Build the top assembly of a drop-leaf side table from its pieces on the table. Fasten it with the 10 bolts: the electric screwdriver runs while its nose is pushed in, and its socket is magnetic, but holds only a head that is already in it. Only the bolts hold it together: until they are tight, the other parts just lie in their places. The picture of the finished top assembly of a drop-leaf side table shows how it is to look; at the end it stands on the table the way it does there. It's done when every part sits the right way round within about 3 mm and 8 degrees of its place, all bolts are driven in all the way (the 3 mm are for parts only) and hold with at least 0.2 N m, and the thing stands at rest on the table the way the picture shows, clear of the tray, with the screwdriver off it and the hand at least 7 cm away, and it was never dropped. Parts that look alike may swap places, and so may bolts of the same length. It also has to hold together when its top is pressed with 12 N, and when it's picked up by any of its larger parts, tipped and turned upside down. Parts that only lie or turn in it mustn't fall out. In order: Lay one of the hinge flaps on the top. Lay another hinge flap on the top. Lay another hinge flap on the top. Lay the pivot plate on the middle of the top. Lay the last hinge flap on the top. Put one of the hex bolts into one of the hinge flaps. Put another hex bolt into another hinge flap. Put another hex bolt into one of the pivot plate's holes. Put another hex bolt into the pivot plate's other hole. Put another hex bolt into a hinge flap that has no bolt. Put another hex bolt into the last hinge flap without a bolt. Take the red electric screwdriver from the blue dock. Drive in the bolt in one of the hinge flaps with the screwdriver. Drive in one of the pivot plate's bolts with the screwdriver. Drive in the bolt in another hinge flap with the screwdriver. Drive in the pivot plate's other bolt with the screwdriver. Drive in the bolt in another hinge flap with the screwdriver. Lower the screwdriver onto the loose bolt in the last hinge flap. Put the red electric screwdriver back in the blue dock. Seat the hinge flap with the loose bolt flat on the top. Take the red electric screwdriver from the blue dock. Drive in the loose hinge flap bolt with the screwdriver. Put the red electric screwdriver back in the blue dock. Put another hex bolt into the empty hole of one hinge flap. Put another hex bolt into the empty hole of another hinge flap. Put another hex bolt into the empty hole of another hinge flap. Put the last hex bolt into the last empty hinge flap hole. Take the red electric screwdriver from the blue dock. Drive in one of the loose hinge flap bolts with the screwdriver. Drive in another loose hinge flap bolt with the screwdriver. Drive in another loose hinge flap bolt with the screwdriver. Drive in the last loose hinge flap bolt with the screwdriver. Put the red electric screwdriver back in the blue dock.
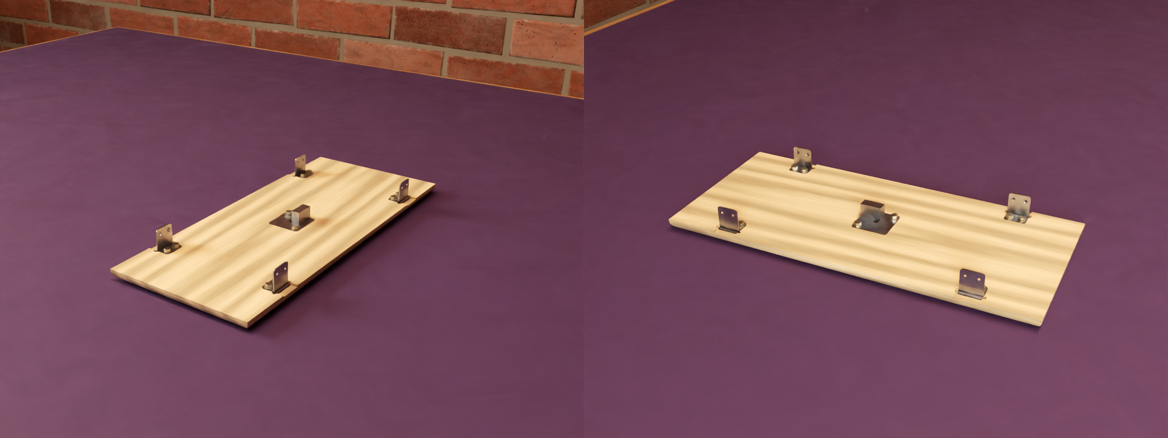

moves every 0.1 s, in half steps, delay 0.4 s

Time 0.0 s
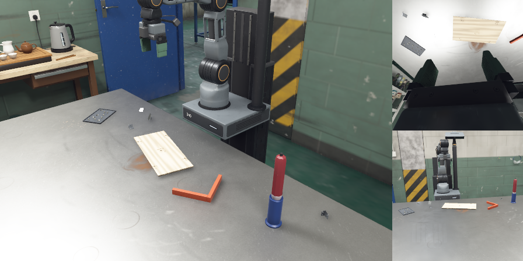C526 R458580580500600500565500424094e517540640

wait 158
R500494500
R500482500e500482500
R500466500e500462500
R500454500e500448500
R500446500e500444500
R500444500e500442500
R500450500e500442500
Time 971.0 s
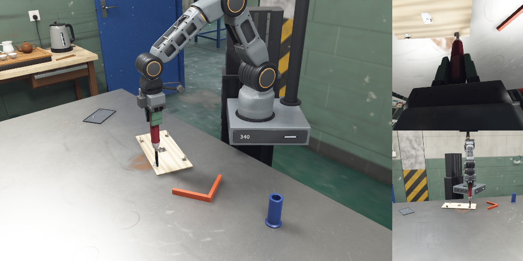C526 R462623518500600501552501415029e526530554

R496500499
hold
R498500499
R498502499
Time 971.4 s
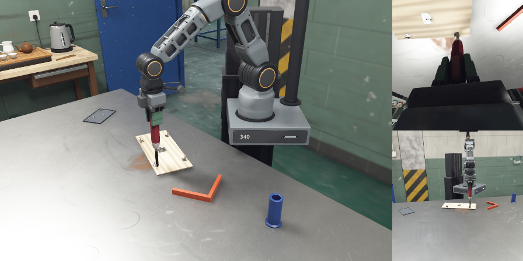C526 R462623518500600500552500415029e526530554

hold
R498504499
R500504500
R500504500
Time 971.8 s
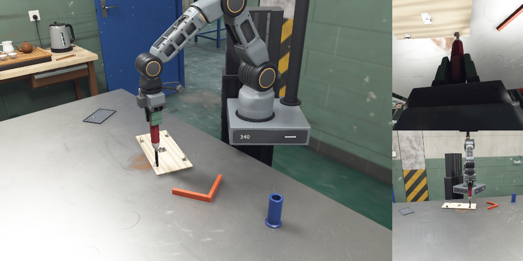C526 R462623518501600500552500415029e525530554

hold
hold
hold
hold
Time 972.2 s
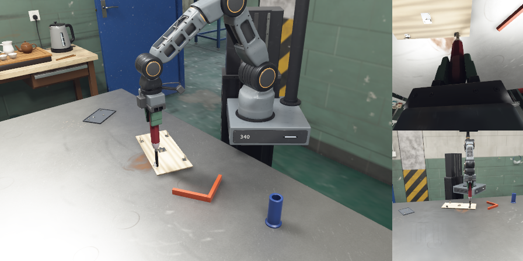C526 R462623518501600500552500415029e525530554

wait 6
R500500500
hold
R503500500
hold
R499500502
hold
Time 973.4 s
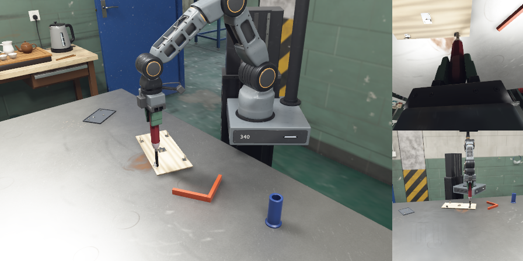C526 R462623518500600500552500415029e526530554

R497500500
R500500497
R501500496
R501500496
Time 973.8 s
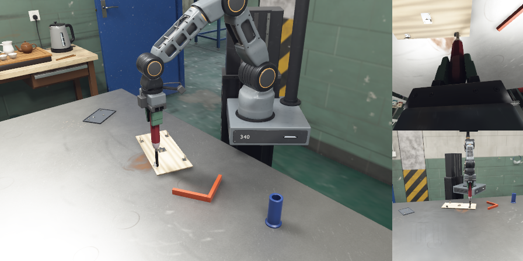C526 R462623518500600500552500415029e526530554

R500500494
R501500496
R501500498
R502500501
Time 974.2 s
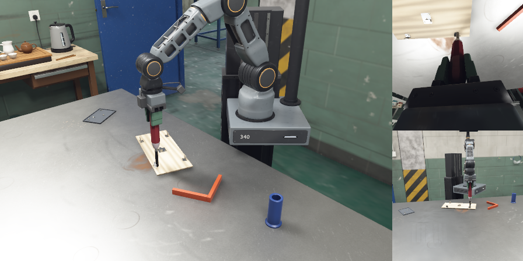C526 R462623518500600501552500415029e526530554

R500500503
R500500500
R498500496
hold
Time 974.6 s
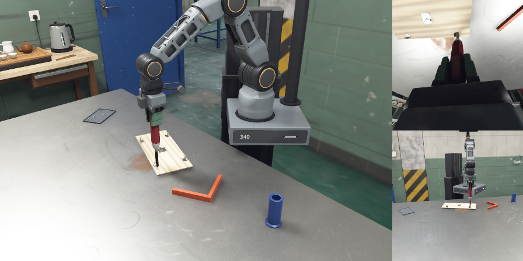C526 R463623518500600501552501415029e526530554

R497500497
hold
hold
R500502500
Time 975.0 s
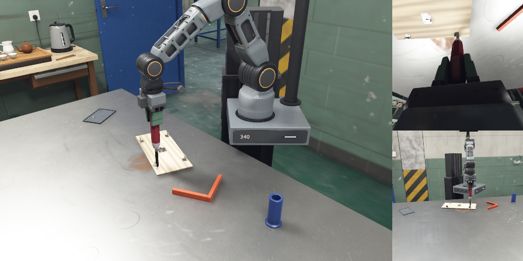C526 R463623518500600501552501415029e526530554

R500504500
hold
R498504499
hold
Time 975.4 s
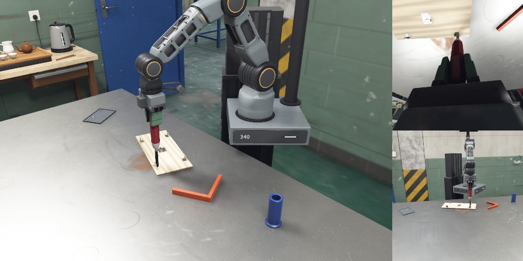C526 R462623518500600501552500415029e525530554

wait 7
R498502499
R500500500
R498500499
R500502497
R501502498
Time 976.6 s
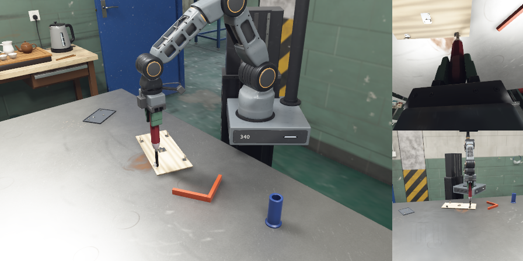C526 R462623518500600501552500415029e525530554

R502502501
R500502503
R497502503
hold
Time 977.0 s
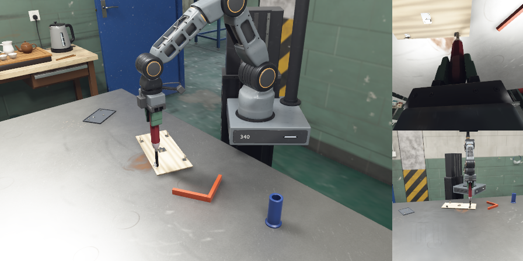C526 R462623518500600501552501415029e526530554

R496502502
R497502500
R500502497
R501502496
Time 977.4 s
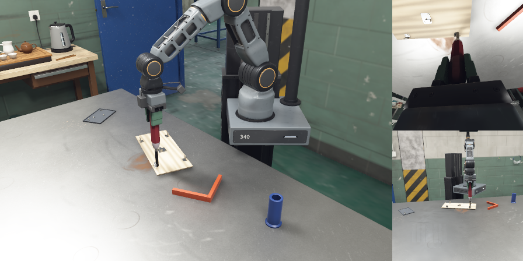C526 R462623518500600500552500415029e526530554

R501502496
hold
R501502498
R500502500
